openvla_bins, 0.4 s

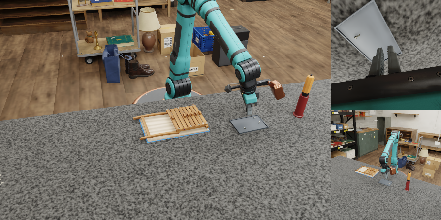R 379 5 1352, 20 74 64, -3 -65 76, 9. Base. Camera 855, 0 -81 -58

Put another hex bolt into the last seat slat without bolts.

153 127 141 133 109 91 23 128 128 128
